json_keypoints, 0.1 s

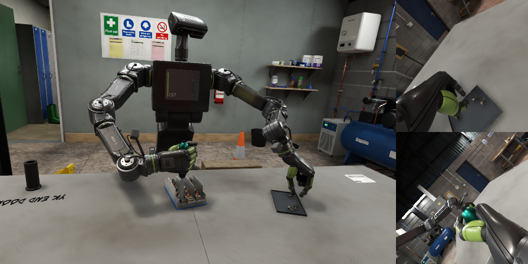R 496 -11 187, -67 74 7, 74 65 14, 0, tips 35 64 103, 20 38 68, 6 37 68, -9 32 63, -22 31 61. L 605 334 60, 0 0 -100, -57 -82 0, 3, tips 15 -34 124, 16 -60 126, 6 -43 74, -10 -40 66, -21 -39 60. Base. Camera 1237 -176 441, -94 22 -25, 21 98 6
{"right": {"points": [576.4, -99.9, 177.9, 489.0, -17.4, 185.4, 503.8, -4.3, 188.1], "thumb": [34.9, 63.7, 102.7], "index": [20.3, 37.8, 68.2], "middle": [5.6, 36.7, 68.1], "ring": [-8.9, 32.4, 63.4], "little": [-21.6, 30.8, 61.0]}, "left": {"points": [604.6, 333.7, 179.7, 598.3, 324.5, 59.7, 611.2, 343.1, 59.7], "thumb": [15.0, -33.9, 124.3], "index": [15.9, -59.7, 125.6], "middle": [6.4, -43.4, 74.0], "ring": [-9.6, -39.9, 65.9], "little": [-21.2, -39.3, 59.6]}, "base": [0.0, 0.0, 0.000]}

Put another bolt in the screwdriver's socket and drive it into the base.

{"right": {"points": [576.3, -101.8, 169.0, 489.0, -19.4, 178.0, 503.8, -6.3, 180.7], "thumb": [34.1, 64.3, 102.3], "index": [20.9, 45.8, 55.3], "middle": [4.7, 44.7, 56.1], "ring": [-10.4, 43.3, 54.0], "little": [-22.8, 41.7, 48.8]}, "left": {"points": [605.2, 333.7, 179.6, 598.8, 324.6, 59.6, 611.7, 343.1, 59.6], "thumb": [15.0, -34.2, 124.4], "index": [15.7, -60.0, 125.7], "middle": [6.4, -43.4, 74.1], "ring": [-9.6, -40.1, 65.2], "little": [-20.7, -39.4, 59.4]}, "base": [0.0, 0.2, 0.000]}
